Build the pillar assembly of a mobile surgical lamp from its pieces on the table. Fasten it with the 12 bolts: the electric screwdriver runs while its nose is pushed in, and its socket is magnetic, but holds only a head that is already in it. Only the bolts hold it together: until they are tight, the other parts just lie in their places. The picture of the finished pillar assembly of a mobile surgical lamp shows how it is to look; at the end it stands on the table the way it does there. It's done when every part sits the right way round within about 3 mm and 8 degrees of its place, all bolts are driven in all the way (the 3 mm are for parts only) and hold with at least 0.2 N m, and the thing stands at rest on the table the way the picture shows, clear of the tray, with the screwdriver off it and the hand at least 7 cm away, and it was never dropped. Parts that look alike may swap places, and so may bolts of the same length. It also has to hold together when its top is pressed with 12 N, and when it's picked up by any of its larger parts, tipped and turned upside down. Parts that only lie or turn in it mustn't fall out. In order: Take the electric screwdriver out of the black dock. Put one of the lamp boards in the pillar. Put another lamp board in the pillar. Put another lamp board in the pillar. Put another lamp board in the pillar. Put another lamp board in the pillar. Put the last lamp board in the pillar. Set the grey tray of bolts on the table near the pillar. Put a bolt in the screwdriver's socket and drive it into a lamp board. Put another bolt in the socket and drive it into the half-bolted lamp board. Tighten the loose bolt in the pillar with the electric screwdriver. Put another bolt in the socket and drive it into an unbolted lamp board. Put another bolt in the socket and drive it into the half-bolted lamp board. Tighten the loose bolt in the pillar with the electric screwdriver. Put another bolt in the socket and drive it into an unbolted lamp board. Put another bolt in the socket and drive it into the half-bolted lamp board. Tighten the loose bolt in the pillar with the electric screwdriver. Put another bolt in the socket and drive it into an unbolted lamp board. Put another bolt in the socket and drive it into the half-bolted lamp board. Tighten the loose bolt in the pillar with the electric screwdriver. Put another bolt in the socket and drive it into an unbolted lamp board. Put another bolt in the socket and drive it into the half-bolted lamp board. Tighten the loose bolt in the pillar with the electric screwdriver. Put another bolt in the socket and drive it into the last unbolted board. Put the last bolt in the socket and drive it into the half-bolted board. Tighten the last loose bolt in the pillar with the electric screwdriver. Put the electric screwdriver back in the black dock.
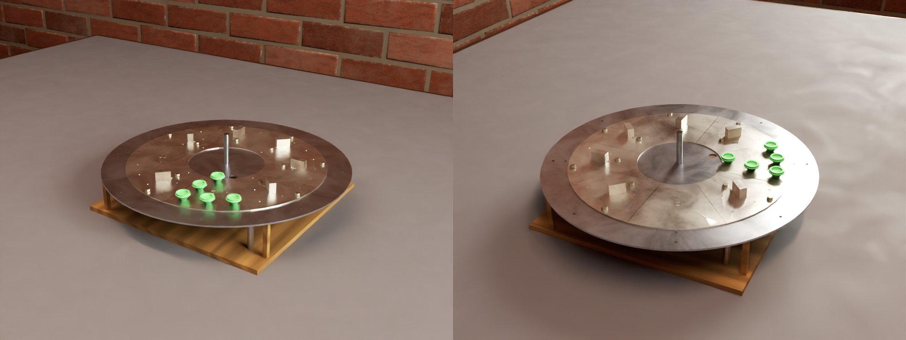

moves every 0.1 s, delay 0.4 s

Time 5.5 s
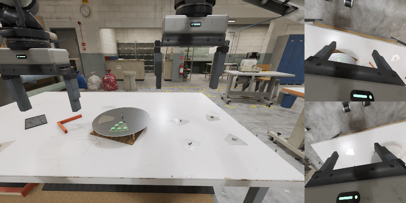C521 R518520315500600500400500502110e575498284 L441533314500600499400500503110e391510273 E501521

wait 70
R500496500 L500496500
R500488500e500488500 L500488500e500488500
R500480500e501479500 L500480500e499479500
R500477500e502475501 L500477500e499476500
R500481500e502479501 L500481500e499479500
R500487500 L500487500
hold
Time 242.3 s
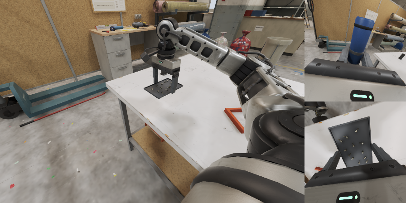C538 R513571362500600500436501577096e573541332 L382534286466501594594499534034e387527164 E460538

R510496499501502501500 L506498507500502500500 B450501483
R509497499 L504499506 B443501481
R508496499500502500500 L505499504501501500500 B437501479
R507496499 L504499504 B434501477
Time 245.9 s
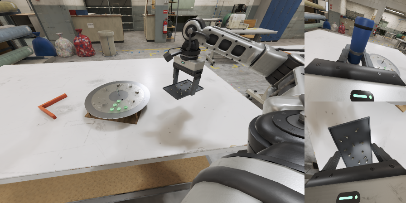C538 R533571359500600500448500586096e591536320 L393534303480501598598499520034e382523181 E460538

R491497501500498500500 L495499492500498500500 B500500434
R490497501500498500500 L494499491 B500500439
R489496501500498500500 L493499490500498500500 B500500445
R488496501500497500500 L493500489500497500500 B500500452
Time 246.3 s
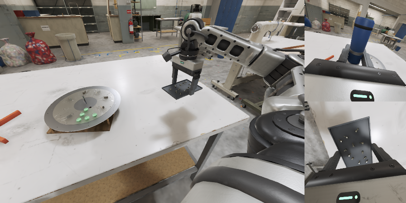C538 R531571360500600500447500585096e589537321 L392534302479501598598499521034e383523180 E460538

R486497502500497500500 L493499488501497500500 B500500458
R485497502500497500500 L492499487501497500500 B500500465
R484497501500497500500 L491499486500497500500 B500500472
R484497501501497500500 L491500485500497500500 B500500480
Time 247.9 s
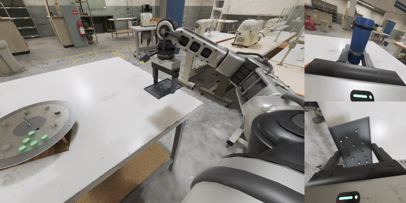C538 R513572362501600500436501577096e573542332 L382535286466501594594499534034e387528164 E460538

E507500
E530500
E562500
E593500
E610500
E608500
E586500
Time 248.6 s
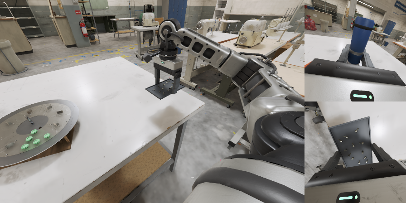C538 R521572361500600500441501581096e579542327 L386535293472501596596499528034e383528171 E463538

hold
hold
hold
hold
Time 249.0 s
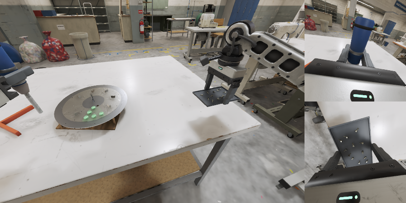C538 R576572339500600499481501598096e614542283 L425535335515501599599499485034e370528225 E489538

hold
hold
hold
hold
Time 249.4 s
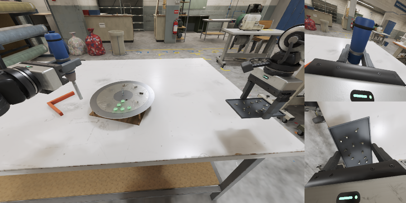C538 R589572328500600499494501600096e620542268 L439535343528501596596499472034e371528242 E496538

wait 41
R498498500
R494499500
R488501500e498498504
R481504501
R474507502
R468510503
R465512503e489505516
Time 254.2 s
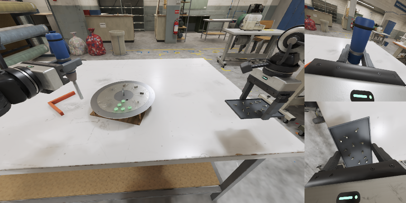C538 R587573329500600499494501600096e619542269 L439535343528501596596499472034e371528242 E496538

R464512503
R464511503
R464511503
R464511503e485502517
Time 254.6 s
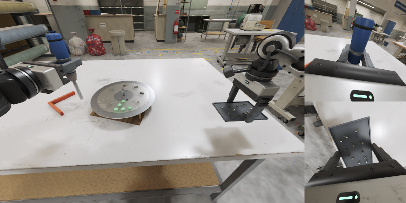C538 R574578330500600499494501600096e616544275 L439535343528501596596499472034e371528242 E496538

R466512502
R469513502
R475516501e487506511
R482516502
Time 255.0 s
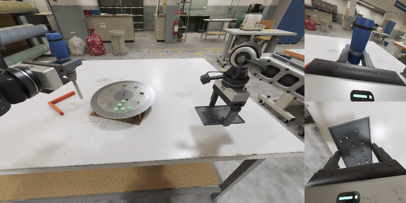C538 R559584332500600499494501600096e609547283 L439535343528501596596499472034e371528242 E496538

R490517501
R495516500
R499514499
R500509500
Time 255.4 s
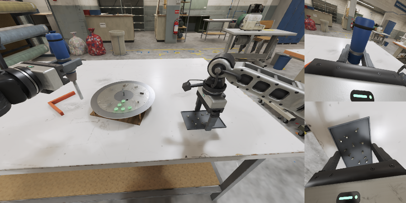C538 R548592333500600499494501600096e603549288 L439535343528501596596499472034e371528242 E496538

R500505500
R500502500
hold
R500498500
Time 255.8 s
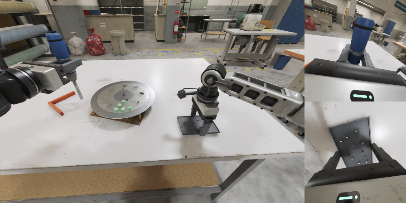C538 R547600333500600499494501600096e602552288 L439535343528501596596499472034e371528242 E496538

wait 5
R500501500500500500514
hold
hold
hold
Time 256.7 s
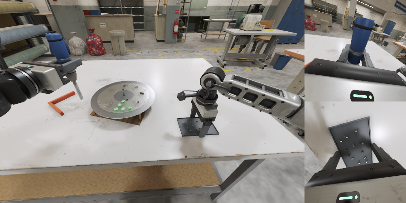C538 R547601333500600500494500600096e602553288 L439535344528501596596499472034e371528242 E496538

hold
hold
R500500499
hold
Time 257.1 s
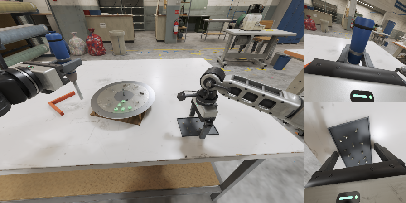C538 R547601333500600500494500600110e602553288 L439535344528501596596499472034e371528242 E496538

R500498499
R500496500
R500492500500501500500
R500487500500504500500
R499483500500509500460
R500480501500517500460
R500478500500524500460
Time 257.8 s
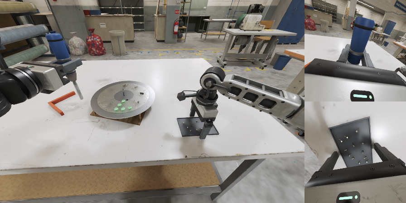C538 R547600333500600500494500600110e602552288 L439535344528501596596499472034e371528242 E496538

R500476501500530500460
R499476502500534500460e499484505
R500476503500536500482
R500475503500536500500e500477503
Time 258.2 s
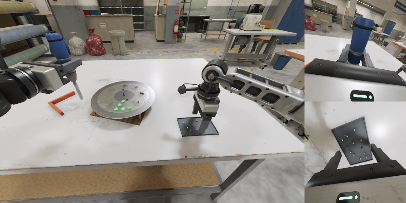C538 R547593333500600500512500599068e602550289 L439535344528501596596499472034e371528242 E496538

R500475502500536500500e500474503
R500476502500536500500e500474502
R500477502500536500500
R500476502500535500500e498480502
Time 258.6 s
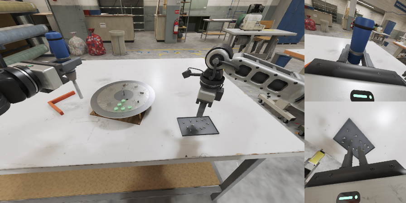C538 R546582334500600500558500581018e602542291 L439534344528501596596499472034e371527242 E496538

R500480502500531500500 Le500501500
R500483502500525500500e498486501
R500489500500517500500
R500491500500511500500e500488499
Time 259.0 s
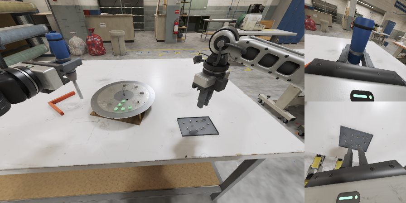C538 R546572335500600500591500541018e601534292 L439535344528501596596499472034e371528242 E496538

hold
hold
hold
hold
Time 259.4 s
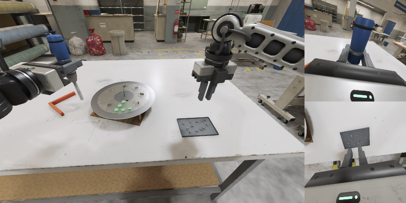C538 R546567335500600500600500509018e601530292 L439536344528501596596499472034e371529242 E496538

hold
hold
hold
hold
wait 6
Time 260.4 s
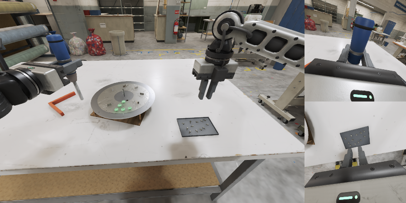C538 R546566335500600500600500507018e601529292 L439535344528501596596499472034e371528242 E496538

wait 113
R500502499500499500491
R501505498500496500500
R503511497500490500500
R506519496500484500500
R508526494500479500500
R510531492500474500500
R511534491500471500500
R512535492501471500500
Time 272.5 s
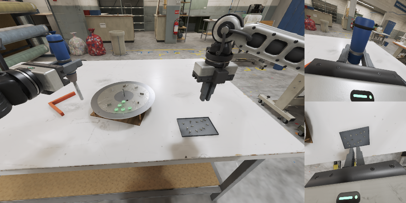C538 R547569334500600500599500517008e603531290 L439535344528501596596499472034e371528242 E496538

R511533493500472500500
R509529493500475500500
R507523495500480501500
R505516496500486500500
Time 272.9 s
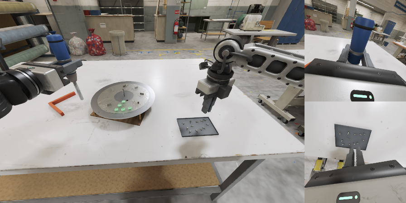C538 R551583331501600500585500552008e608537286 L439535344528501596596499472034e371528242 E496538

R503509497500492500500
hold
hold
hold
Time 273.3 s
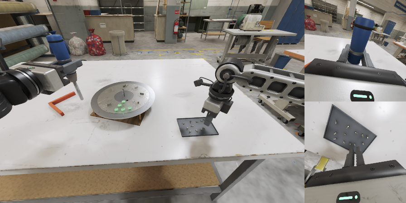C538 R555594329500600500563500578008e611541282 L439535344528501596596499472034e371528242 E496538

hold
hold
hold
hold
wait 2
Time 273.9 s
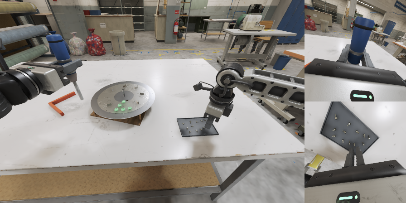C538 R556596328500600500560500580008e611541282 L439535344528501596596499472034e371528242 E496538

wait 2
R500502500
R500505500500501500500
R500508500500503500500
R499509500500503500500
R499509500500503500500
R500509500
R501507500500501500500
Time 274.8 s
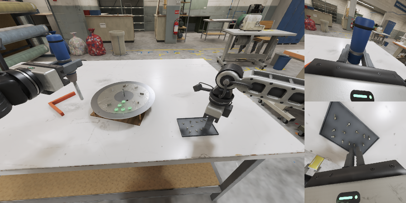C538 R555597328500600500561500579008e611542282 L439535344528501596596499472034e371528242 E496538

R500504500
hold
hold
hold
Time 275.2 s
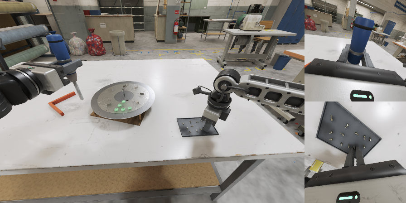C538 R555601328500600500563500577008e611543282 L439535344528501596596499472034e371528242 E496538

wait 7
R500501500500500500493
L503501500499500498500
L507502500498500494500
L513504500497500489500
L520506500495501484500
L527509500494501478500
